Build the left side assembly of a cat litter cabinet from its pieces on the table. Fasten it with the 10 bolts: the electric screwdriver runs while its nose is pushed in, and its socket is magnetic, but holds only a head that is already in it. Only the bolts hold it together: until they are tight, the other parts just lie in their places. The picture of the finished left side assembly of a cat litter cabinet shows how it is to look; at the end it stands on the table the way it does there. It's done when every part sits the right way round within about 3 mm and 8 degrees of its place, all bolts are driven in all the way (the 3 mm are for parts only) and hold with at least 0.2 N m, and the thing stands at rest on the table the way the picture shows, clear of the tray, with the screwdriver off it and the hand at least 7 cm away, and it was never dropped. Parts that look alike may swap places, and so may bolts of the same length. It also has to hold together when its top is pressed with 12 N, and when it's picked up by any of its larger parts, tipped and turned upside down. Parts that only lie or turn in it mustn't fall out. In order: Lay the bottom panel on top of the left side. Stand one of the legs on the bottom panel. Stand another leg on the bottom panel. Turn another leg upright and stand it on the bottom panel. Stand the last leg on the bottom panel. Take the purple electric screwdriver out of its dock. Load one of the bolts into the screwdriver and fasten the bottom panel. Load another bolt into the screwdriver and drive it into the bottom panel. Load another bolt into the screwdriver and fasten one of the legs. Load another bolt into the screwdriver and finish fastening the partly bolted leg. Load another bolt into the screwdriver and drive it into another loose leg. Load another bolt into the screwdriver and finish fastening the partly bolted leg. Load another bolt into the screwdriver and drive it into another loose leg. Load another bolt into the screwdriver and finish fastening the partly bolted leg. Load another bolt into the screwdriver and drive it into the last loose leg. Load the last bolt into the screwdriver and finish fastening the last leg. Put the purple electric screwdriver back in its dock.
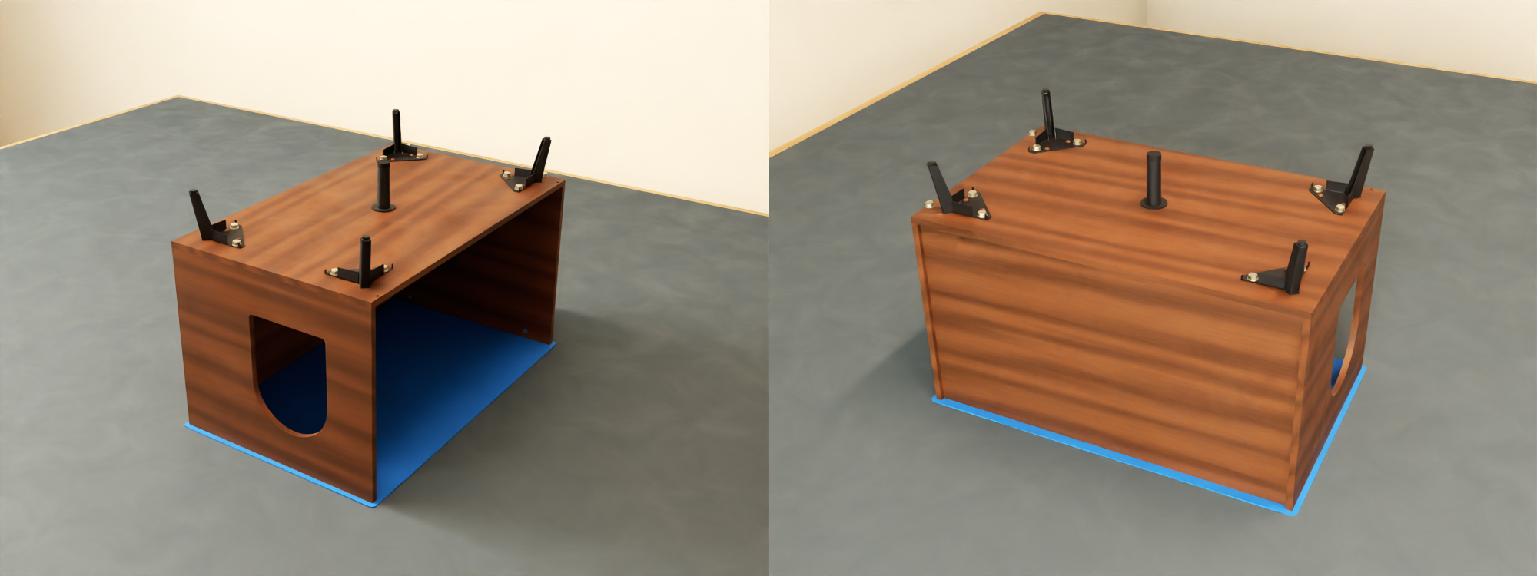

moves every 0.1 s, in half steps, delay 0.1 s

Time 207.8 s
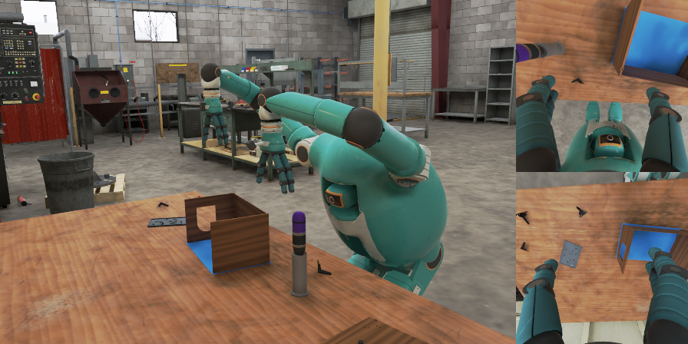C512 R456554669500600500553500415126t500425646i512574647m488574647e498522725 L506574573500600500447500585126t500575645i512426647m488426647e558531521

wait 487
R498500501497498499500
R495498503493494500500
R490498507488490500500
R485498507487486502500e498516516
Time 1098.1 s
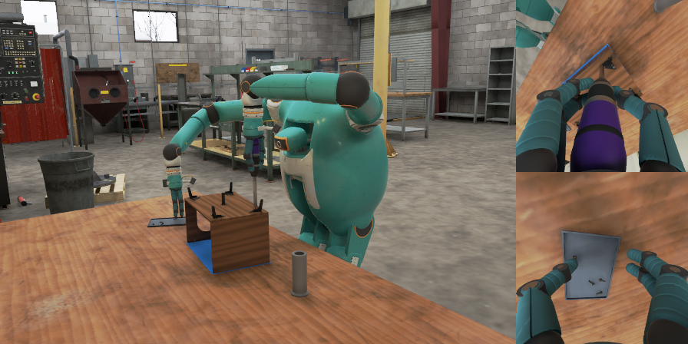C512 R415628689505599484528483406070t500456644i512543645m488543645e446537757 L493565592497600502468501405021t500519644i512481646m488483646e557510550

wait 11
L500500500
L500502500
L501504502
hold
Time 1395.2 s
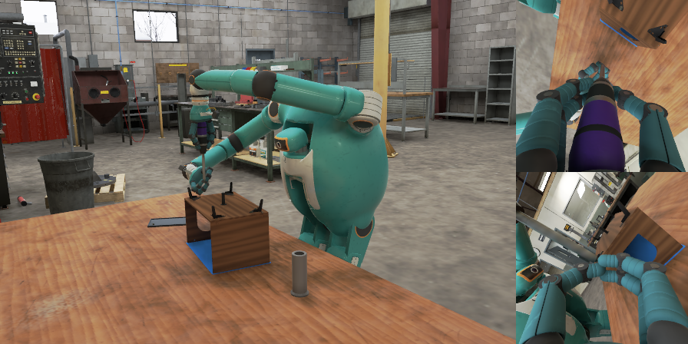C512 R447594667537500407445581478000t500496629i512503630m488504630e470573777 L445559668498600504441502419021t500519644i512481646m488483646e504507618

L499500498502448499500
L500500500502466499500
hold
L500498500
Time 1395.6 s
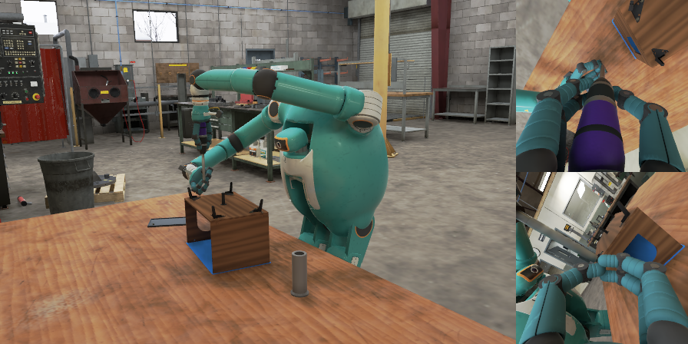C512 R447594667537500407445581478000t500496629i512503630m488504630e470573777 L445560667497600503468502405021t500519644i512481646m488483646e504506618

L500496500500500500500t500470484
hold
L501494502
hold
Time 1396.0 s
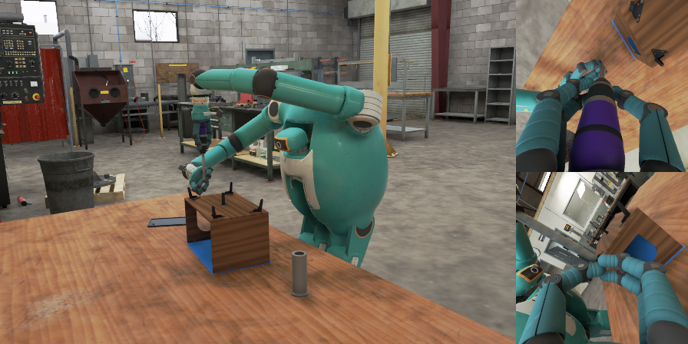C512 R447594667537500407445581478000t500496629i512503630m488504630e470573777 L445559667497600503468502405021t500519644i512480646m488483646e504506618

hold
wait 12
L500496500
L500490500
L498486501
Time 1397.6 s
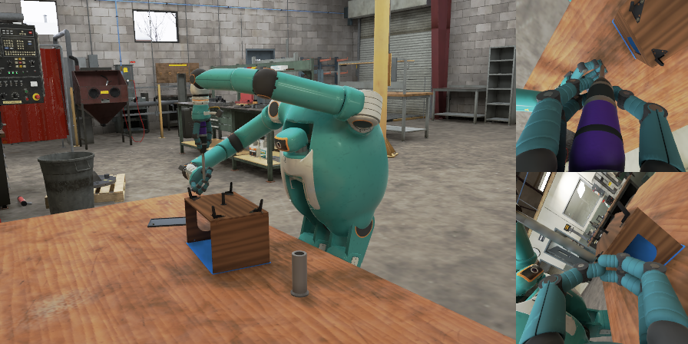C512 R447594667537500407445581478000t500496629i512503630m488504630e470573777 L445559668497600503468502405021t500519644i512480646m488483646e505505619

L494486502
L491488501
hold
hold
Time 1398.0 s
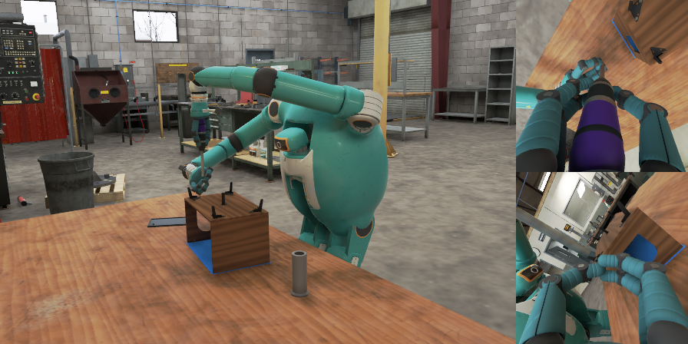C512 R447594667537500407445581478000t500496629i512503630m488504630e470573777 L444556668497600503468502405021t500519644i512480646m488483646e505505621

hold
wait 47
L504502499
L508506497
L505508497
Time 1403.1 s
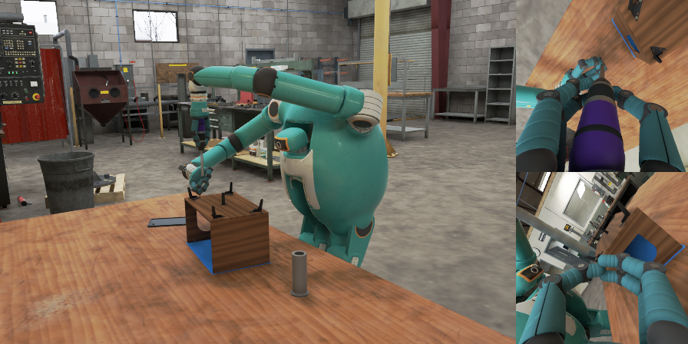C512 R447594667537500407445581478000t500496629i512503630m488504630e470573777 L444557668497600503468502405021t500519644i512480646m488483646e505505620

L503506498
L502504499
hold
L500500500
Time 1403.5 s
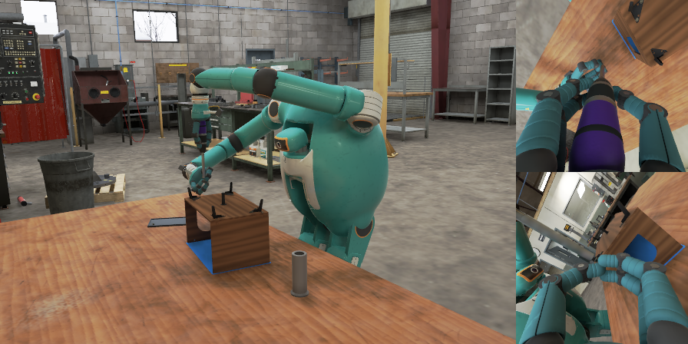C512 R447594667537500407445581478000t500496629i512503630m488504630e470573777 L445558667497600503468502405021t500519644i512480646m488483646e505505619

hold
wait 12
L502500499
L502502499
L500504500
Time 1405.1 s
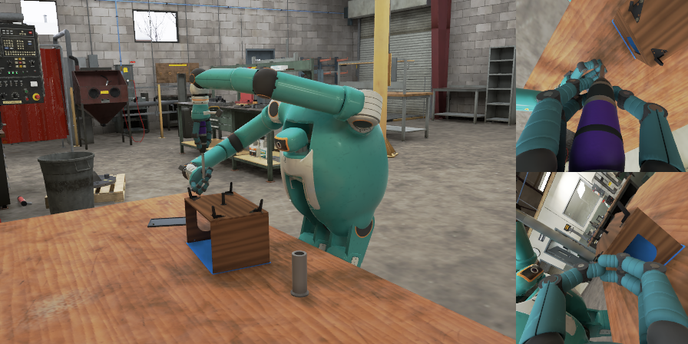C512 R447594667537500407445581478000t500496629i512503630m488504630e470573777 L445559667497600503468502405021t500519644i512480646m488483646e505505619

L500502500500504500500
L500500500500524500500
L500498500500544500500
L499498503500554500500
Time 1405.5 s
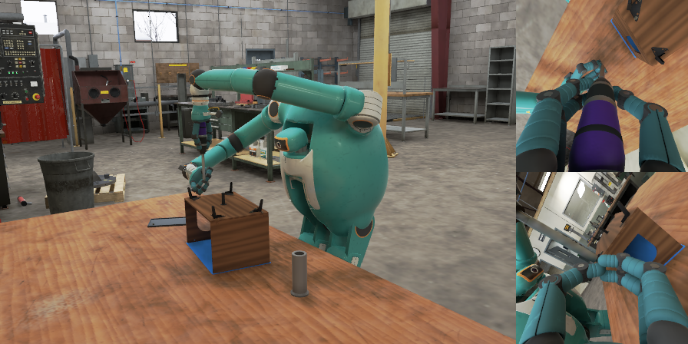C512 R447594667537500407445581478000t500496629i512503630m488504630e470573777 L445560667497600503461502408021t500519644i512480646m488483646e504506618

L499498503500554500500
L499498503500554500500
L501498502501554502500
L500498500501554502500
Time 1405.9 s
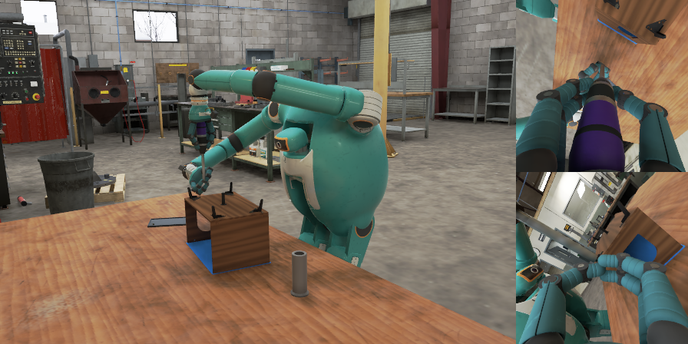C512 R447594667537500407445581478000t500496629i512503630m488504630e470573777 L445559668499600504429502430021t500519644i512480646m488483646e504507619

L499498498500554500500
L501498502500556500500
L504498502500556500500
L501498502500554500500
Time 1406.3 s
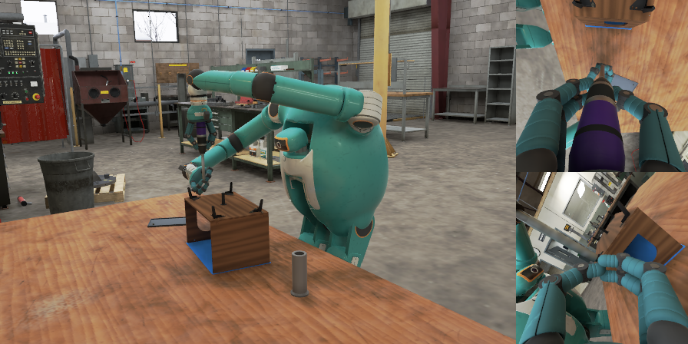C512 R447594667537500407445581478000t500496629i512503630m488504630e470573777 L445559668501600505407502464021t500519644i512480646m488483646e504509620

L501498502500554500500
L501498502500554500500
L500500500500554500500
L500500500500554500500
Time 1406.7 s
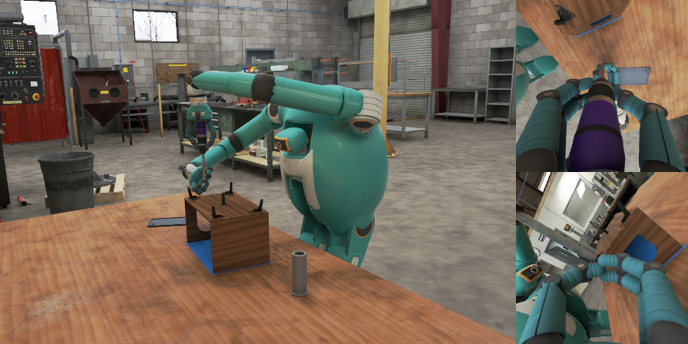C512 R447594667537500407445581478000t500496629i512503630m488504630e470573777 L445559668502600504400502504021t500519644i512480646m488483646e503509621

L503498501500554500500
L503498501500556500500
L502500499500550500500
L500500500500530500500
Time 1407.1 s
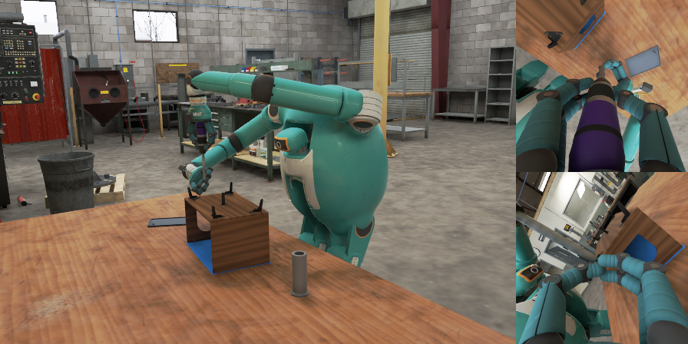C512 R447594667537500407445581478000t500496629i512503630m488504630e470573777 L445559668504600503410502543021t500519644i512480646m488483646e503510623

Rt500504498i500496498m500496498
Rt500502499i500498499m500498499
Rt500501499i500499499 L501496502
L501494502
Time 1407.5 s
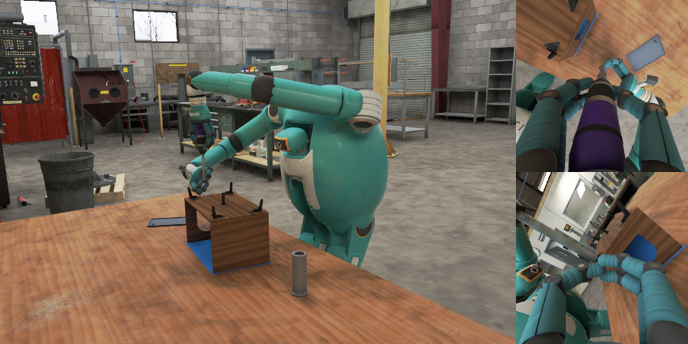C512 R447594667537500407445581478000t500496629i512503630m488504630e470573777 L445560668504600502416502555021t500519644i512480646m488483646e503510623

L500494500
Rt500502499i500498499 L500496500
Rt500503499 L500496500
hold
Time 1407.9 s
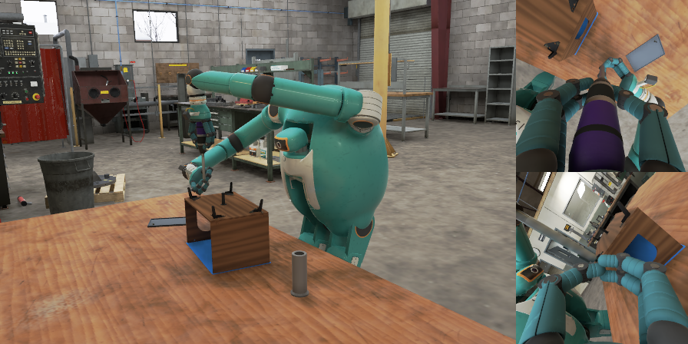C512 R447594667537500407445581478000t500496629i512503630m488504630e470573777 L445559668504600502416502555021t500519644i512480646m488483646e503510624

Rt500502499 Lm500520492
hold
Rt500501499
hold
hold
Rt500502499
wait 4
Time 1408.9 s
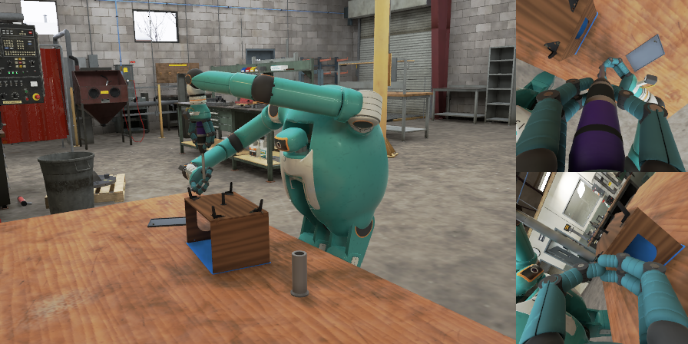C512 R447594667537500407445581478000t500496629i512503630m488504630e470573777 L445559668504600502416502555021t500519644i512480646m488483646e503510624

hold
hold
hold
hold
hold
hold
hold
hold
hold
hold
hold
hold
Lm500520491
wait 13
L500500500500502500500
L500502500
L500502500
L500502500498496501500
L500502500498476501500
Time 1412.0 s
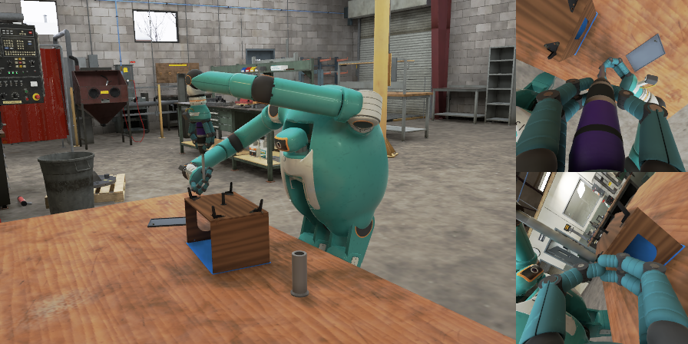C512 R447594667537500407445581478000t500496629i512503630m488504630e470573777 L445559668504600502417502555021t500519644i512480646m488483646e503510624

L500500500500456500500
Rt500504498i500496498m500496498 L499498498501446502500
Rt500502499i500498499m500498499 L497498499501444502500
L499498498500446500500
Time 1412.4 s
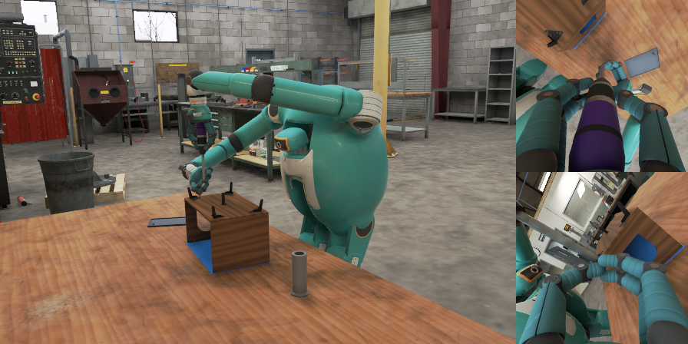C512 R447594667537500407445581478000t500496629i512503630m488504630e470573777 L445560668503600503405502531021t500519644i512480646m488483646e503510622

Rt500501499i500499499 L500498500500446500500
L500498500500446500500
L500500500500446500500
Rt500502499i500498499 L500500500500446500500
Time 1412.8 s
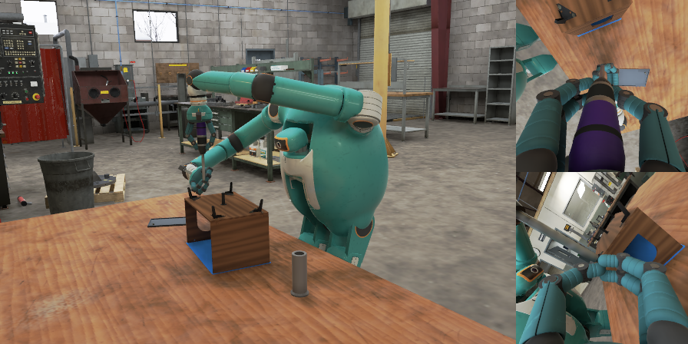C512 R447594667537500407445581478000t500496629i512504630m488504630e470573777 L445560668502600504400502491021t500519644i512480646m488483646e503509621

Rt500504498i500496498m500496498 L500498500500446500500
L499498498501444502500
Rt500502499i500497499m500497499 L498498497501444502500
Rt500503498i500497498 L501500497502446499500
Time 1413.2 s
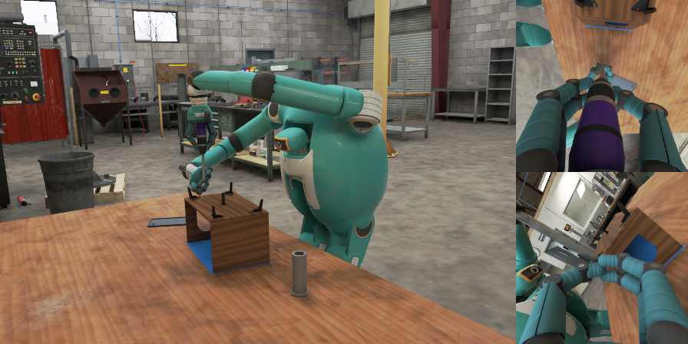C512 R447594667537500407445581478000t500496629i512504630m488503630e470573777 L445560668500600504412502452021t500519644i512480646m488483646e504508620

Ri500496498m500497498 L502500499500446500500
Rt500504497m500496497 L500498500500446500500
L500498500500446500500
Rt500500499i500499500m500499500 L500498500500446500500
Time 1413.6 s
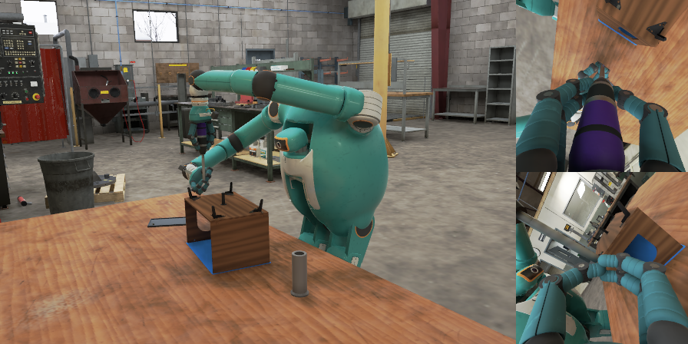C512 R447594667537500407445581478000t500496629i512503630m488503630e470573777 L445560667498600504438502421021t500519644i512480646m488483646e504507619

Rm500499500 L502498499500450500500e502502496
Ri500499499 L502500499501470502500
Rt500502499 L500500500
Rm500498499 L499500498
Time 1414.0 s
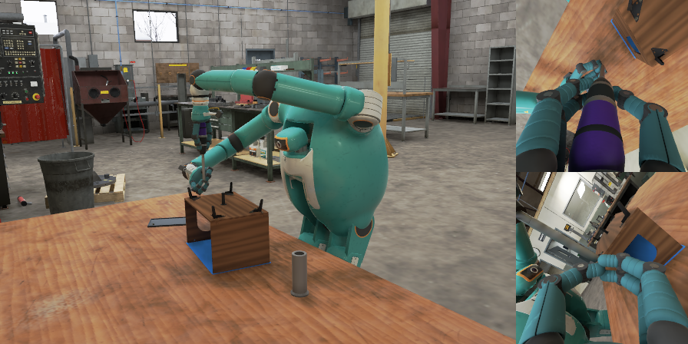C512 R447594667537500407445581478000t500495629i512503631m488504631e471573777 L445560667497600503467502405021t500519644i512480646m488483646e504507618

Ri500498499 L500496500500500500500
L500494500
L500492500
hold
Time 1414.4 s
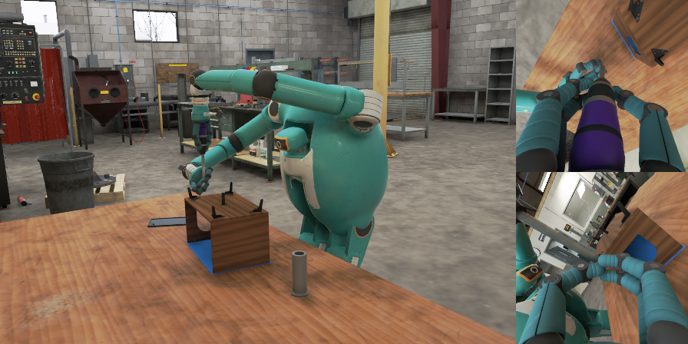C512 R447594667537500407445581478000t500496629i512503630m488504631e470573777 L445560667497600503468502405021t500519644i512480646m488483646e504507618

hold
Ri500499499
hold
hold
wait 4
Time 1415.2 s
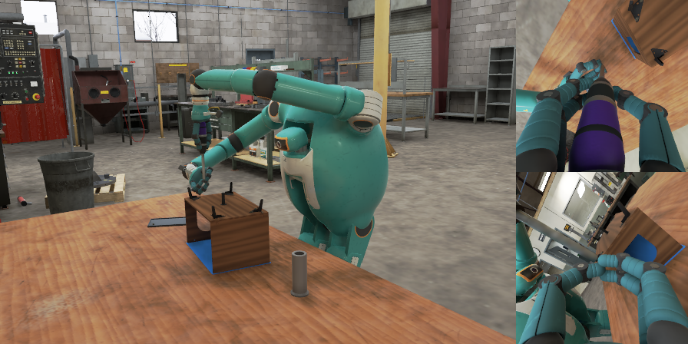C512 R447594667537500407445581478000t500496629i512503630m488504631e470573777 L445559667497600503468502405021t500519644i512480646m488483646e504506618

hold
hold
hold
hold
hold
hold
hold
hold
hold
hold
hold
hold
hold
hold
hold
Lt500471485
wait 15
Rm500499499
Rt500499499i500502499m500501499
Rt500494500i500506500m500506500
Rt500492500i500508500m500507500
Rt500493501
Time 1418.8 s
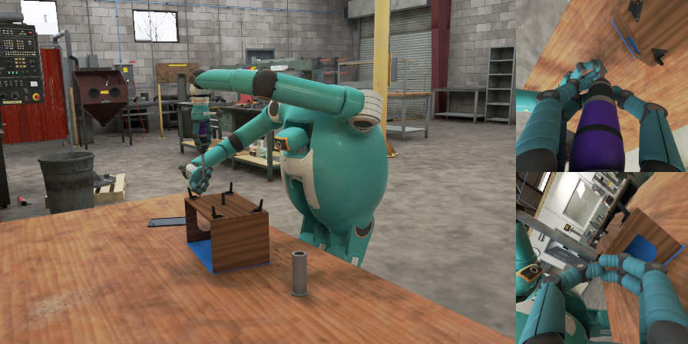C512 R447594667537500407445581478000t500494628i512505630m488505630e470573777 L445559667497600503468502405021t500519644i512480646m488483646e504506618

R500500500m500504500
hold
hold
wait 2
L500494500
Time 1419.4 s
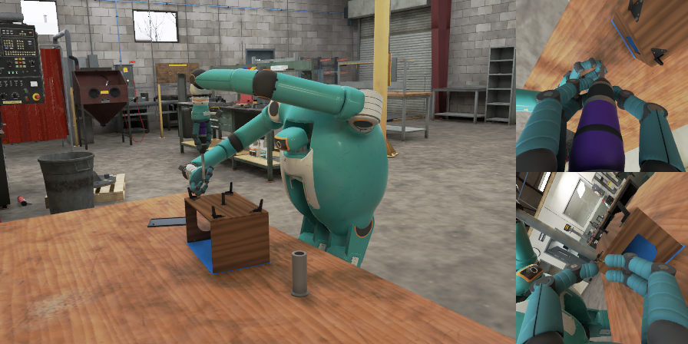C512 R447594667537500407445581478007t500487629i512512630m488512630e470573777 L445559667497600503468502405021t500519644i512480646m488483646e504506618

L500484500
L501474502
L500466500
L499466496
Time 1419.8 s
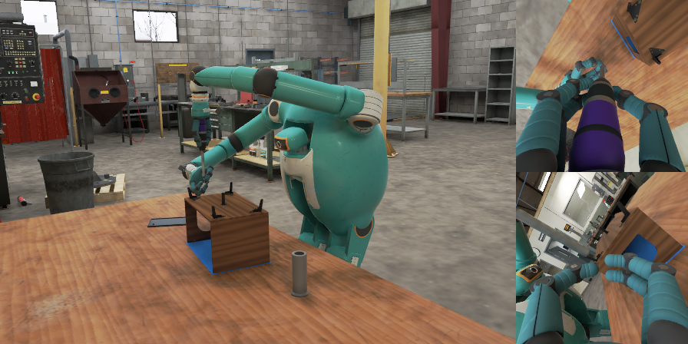C512 R447594667537500407445581478007t500487629i512512630m488512630e470573777 L445556667497600503468502405021t500519644i512480646m488483646e505505619

L500474481
R498500504 L499484458
R493500514501500502500 L497492426
R484502530505500504500 L496496402
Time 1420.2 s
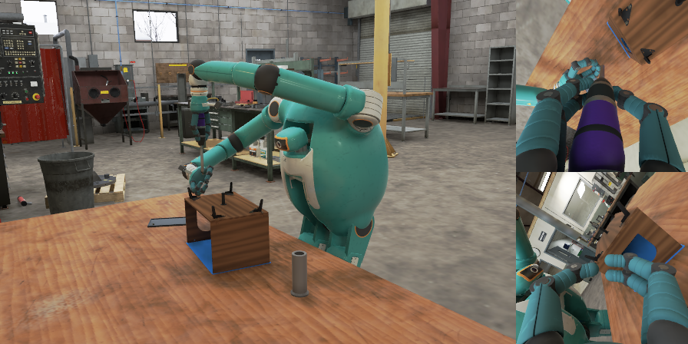C512 R446594668537500407445581478007t500487629i512512630m488512630e471573777 L444551661497600503468502405021t500519644i512480646m488483646e506502617

R465508542514502515500 L497498397
R448514545527504528500e479438519 L498498401499498498500
R436520534542502542500 L498500416
R428524521554500553500 L498508435
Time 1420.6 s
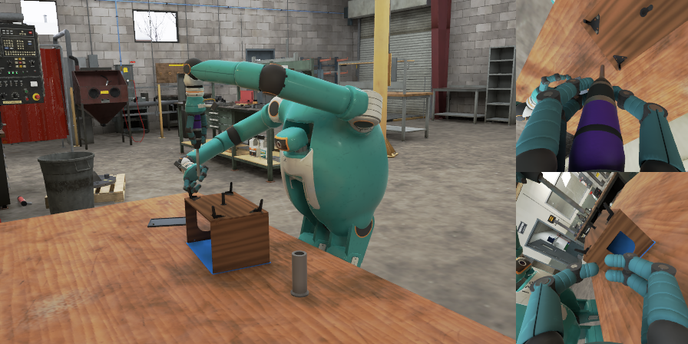C512 R438597676534519408433574490007t500487629i512512630m488512630e469565781 L444551640497600503469502405021t500519644i512480646m488483646e509503602

R423530514561496558500 L497528459500500500500
R425532513564492558500 L498542482
R423532514565488556500 L499546496
R422530512567486552500 L500534500
